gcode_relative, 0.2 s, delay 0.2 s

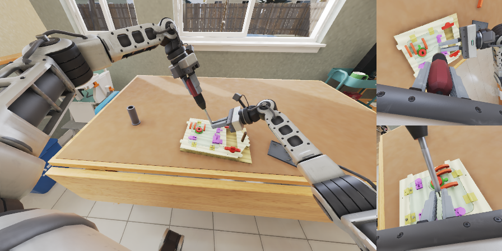R 561 58 78, 0 82 -58, 100 -2 -3, 11. L 561 157 228, 0 -50 -87, -43 -79 45, 34. Base. Head 20 42. Camera 119 28 457, 70 25 -67, 34 -94 0

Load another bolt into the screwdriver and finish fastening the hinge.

T1 G91 G1 X0.0 Y-3.8 Z2.5 A0.0 B0.0 C0.0 S5.3
T2 G91 G1 X0.0 Y1.9 Z3.0 A0.0 B0.0 C0.0 S0.4
